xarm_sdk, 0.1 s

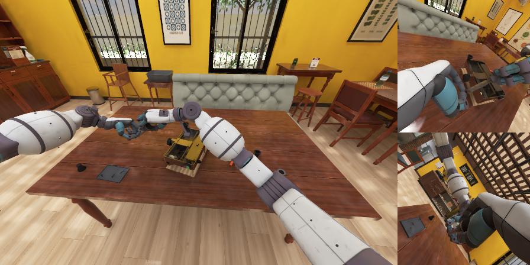R 749 257 279, 30 66 -68, -28 75 60, 22, tips 21 31 152, 33 74 154, 9 73 154. L 772 336 194, -43 -68 -60, -89 41 18, 0, tips 24 -47 133, 28 -66 136, 9 -56 79. Base. Head 0 38. Camera 217 0 662, 79 0 -62, 0 -100 0
right.set_servo_cartesian([748.9, 256.8, 279.1, 138.6, 24.2, -179.5])
right.set_gripper_position(160)
right.move_thumb(21.4, 31.0, 152.4)
right.move_index(33.2, 74.4, 153.8)
right.move_middle(8.7, 73.1, 153.8)
left.set_servo_cartesian([771.7, 335.7, 193.6, 163.5, -51.4, -101.8])
left.set_gripper_position(0)
left.move_thumb(24.0, -47.4, 133.2)
left.move_index(27.7, -66.3, 135.7)
left.move_middle(9.1, -56.0, 78.6)
base.move(0.0, 0.0, 0.0)
head.move(0.0, 38.0)

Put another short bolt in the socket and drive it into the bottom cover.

right.set_servo_cartesian([748.5, 256.5, 280.3, 138.8, 24.2, -179.4])
right.set_gripper_position(49)
right.move_thumb(24.1, 52.1, 147.1)
right.move_index(30.5, 60.4, 148.6)
right.move_middle(8.5, 69.2, 152.5)
left.set_servo_cartesian([771.3, 335.6, 193.8, 163.5, -51.4, -101.8])
left.move_thumb(24.0, -41.8, 133.2)
left.move_index(26.7, -72.4, 135.7)
left.move_middle(9.1, -55.5, 82.1)
base.move(0.0, 0.2, 0.0)
head.move(-0.1, 38.2)
